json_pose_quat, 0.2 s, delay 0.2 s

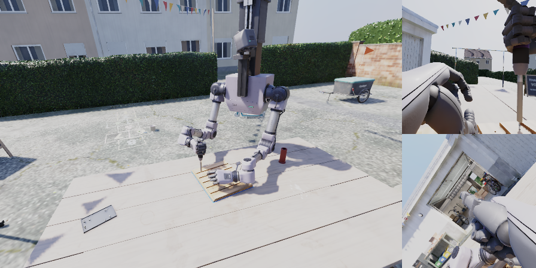R 452 -30 232, -44 90 3, 90 44 5, 0, tips 65 95 80, 21 35 64, 5 32 59, -11 30 56, -27 40 69. L 529 6 64, 11 -85 -51, -77 25 -58, 3, tips 15 -33 108, 22 -60 109, 5 -43 74, -11 -40 66, -27 -37 59. Base. Camera 1246 507 734, -73 -55 -41, -59 81 -5
{"right": {"position": [0.452, -0.030, 0.232], "rotation": [0.600, -0.351, -0.600, -0.396], "gripper": 0.000, "thumb": [0.065, 0.095, 0.080], "index": [0.021, 0.035, 0.064], "middle": [0.005, 0.032, 0.059], "ring": [-0.011, 0.030, 0.056], "little": [-0.027, 0.040, 0.069]}, "left": {"position": [0.529, 0.006, 0.064], "rotation": [0.168, 0.399, -0.773, 0.463], "gripper": 0.003, "thumb": [0.015, -0.033, 0.108], "index": [0.022, -0.060, 0.109], "middle": [0.005, -0.043, 0.074], "ring": [-0.011, -0.040, 0.066], "little": [-0.027, -0.037, 0.059]}, "base": [0.000, 0.000, 0.000]}

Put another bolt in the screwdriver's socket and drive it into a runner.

{"right": {"position": [0.452, -0.030, 0.229], "rotation": [0.598, -0.352, -0.602, -0.395], "thumb": [0.064, 0.096, 0.080], "index": [0.021, 0.037, 0.061], "middle": [0.005, 0.036, 0.056], "ring": [-0.011, 0.031, 0.054], "little": [-0.028, 0.041, 0.068]}, "left": {"rotation": [0.167, 0.399, -0.774, 0.462]}}
